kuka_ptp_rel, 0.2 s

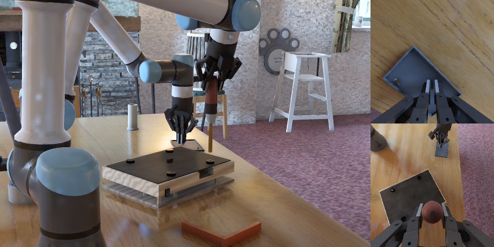R joints 17 3 100 112 64 -72, 503 -34 296, 0 47 -88, 100 2 1, 33. L joints -13 17 122 138 90 -154, 556 393 36, -1 0 -100, -63 78 1, 7. Camera -56 -1439 525, 32 92 -22, 95 -32 2

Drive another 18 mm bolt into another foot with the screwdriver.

R: GRIP(22.8)
L: PTP_REL {A1 0.00, A2 0.42, A3 0.19, A4 0.61, A5 0.00, A6 0.00}
L: GRIP(8.3)
